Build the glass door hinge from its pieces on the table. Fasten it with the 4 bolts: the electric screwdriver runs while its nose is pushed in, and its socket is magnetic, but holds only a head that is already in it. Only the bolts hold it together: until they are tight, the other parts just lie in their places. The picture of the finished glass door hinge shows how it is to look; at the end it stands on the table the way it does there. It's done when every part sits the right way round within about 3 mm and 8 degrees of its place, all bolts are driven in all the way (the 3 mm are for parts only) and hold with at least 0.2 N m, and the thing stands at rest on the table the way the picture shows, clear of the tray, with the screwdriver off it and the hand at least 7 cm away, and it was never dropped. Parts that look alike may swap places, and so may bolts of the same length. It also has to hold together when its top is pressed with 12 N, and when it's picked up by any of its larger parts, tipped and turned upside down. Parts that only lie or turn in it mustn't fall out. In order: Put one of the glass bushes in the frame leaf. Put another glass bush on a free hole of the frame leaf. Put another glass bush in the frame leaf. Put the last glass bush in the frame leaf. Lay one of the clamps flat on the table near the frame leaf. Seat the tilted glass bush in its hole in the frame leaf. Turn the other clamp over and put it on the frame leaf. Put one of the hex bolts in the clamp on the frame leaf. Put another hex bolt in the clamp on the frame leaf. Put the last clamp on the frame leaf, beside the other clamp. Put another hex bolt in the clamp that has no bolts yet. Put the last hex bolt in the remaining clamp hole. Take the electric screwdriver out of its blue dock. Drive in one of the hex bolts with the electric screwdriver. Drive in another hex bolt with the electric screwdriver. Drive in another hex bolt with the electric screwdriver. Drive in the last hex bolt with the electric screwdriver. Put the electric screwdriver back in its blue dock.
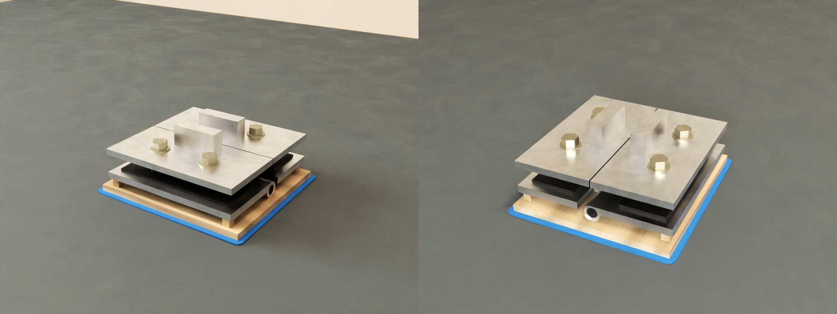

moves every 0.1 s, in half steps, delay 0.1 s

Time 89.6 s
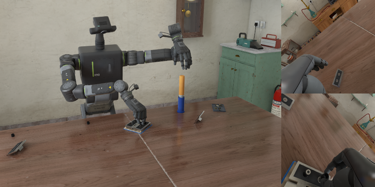C519 R499657579507600496576493435003t516534624i516560626m507545562r490542556l478542551e401619610 L557590631499600500466500594096t515512623i521394624m504394625r487393622l472396602e566588715

Ri501489496
hold
hold
hold
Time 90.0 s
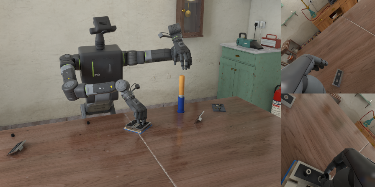C519 R499657579505600498576495435003t516534624i516560625m507545562r490542556l478542551e402619610 L557590631499600500466500594096t515512623i521394624m504394625r487393622l472396602e566588715

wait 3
R497500501
R499502502502500501500
R499506502503500502500
R499508502504500505500
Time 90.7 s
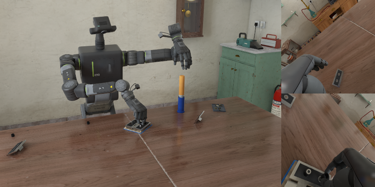C519 R499657579504600498576496435003t516534624i516560625m507545562r490542556l478542551e402619610 L557590631499600500466500594096t515512623i521394624m504394625r487393622l472396602e566588715

R499510502
R499512502502500504500t501508497i501491497
Rt501503499i501497499
R497508501t500499500i500500499
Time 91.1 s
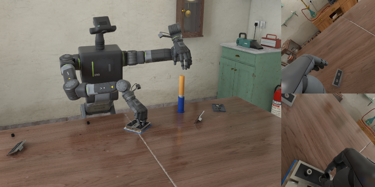C519 R500658579502600500576498435003t515535624i516560625m507545562r490542556l478542551e404618610 L557590631499600500466500594096t515512623i521394624m504394625r487393622l472396602e566588715

Rt500498501i500501500
R497504501t500498500i500501500
Rt500498500i500502500
Rt500495500i499504500m500500501r500500501l500500501
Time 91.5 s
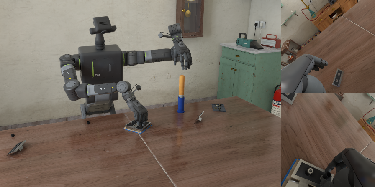C519 R499660579502600501576499435007t515532624i516562625m507545562r490542556l478542551e404619610 L557590631499600500466500594096t515512623i521394624m504394625r487393622l472396602e566588715

Rm500499505r500500503l500499503
Rm500499504r500499503
Ri500501500m500499507r500498507l501498505
Rl500499503
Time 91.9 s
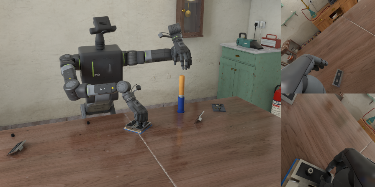C519 R499660579502600501576499435013t515527624i515566625m507544566r490542559l478541553e404619610 L557590631499600500466500594096t515512623i521394624m504394625r487393622l472396602e566588715

R497490501r500500504l500500503
R495482501m500500502r500500502l500500502
R489472503m499500502r500500502
R483464506500496500500t500498500i500502500l500500502
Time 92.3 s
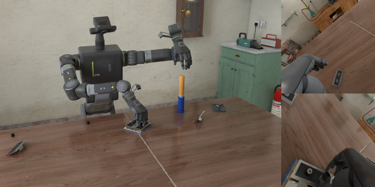C519 R499657579502600500576499435013t515527624i515567625m507543571r490541565l478540558e403618610 L557590631499600500466500594096t515512623i521394624m504394625r487393622l472396602e566588715

R466452510500492500500t500497500i500503500m500500502
R451446515500486500500i500502500m500500502l501500501
R426450518500482500500l501499501e428484480
R408458522500478500500
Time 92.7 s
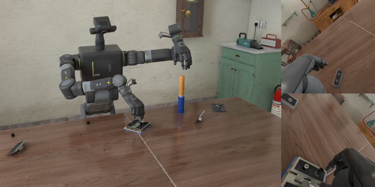C519 R492648581502600500580498441017t515524625i515569625m506543573r490540566l479540559e393615606 L557590631499600500466500594096t515512623i521394624m504394625r487393622l472396602e566588715

R397470524502474501500
R398480530502472501500
R395488530502472501500
R391492530502472501500
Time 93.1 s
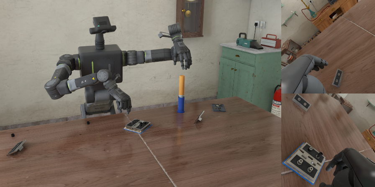C519 R474643585502600500589498454017t515524624i515569625m506543574r490540566l479539560e377615605 L557590631499600500466500594096t515512623i521394624m504394625r487393622l472396602e565588715

R386498530502470501500
R386502530502470501500
R393504534503472499500e397498531
R402506535503474499500
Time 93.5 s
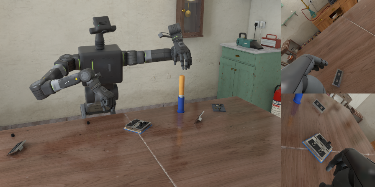C519 R452642591502600500596499473017t515524624i515569625m506543574r490540566l479539560e355617609 L557590631499600500466500594096t515512623i521394624m504394625r487393622l472396602e566588715

R409514531502476501500
R417520522502478501500
R429524518502480501500
R441522516502484501500
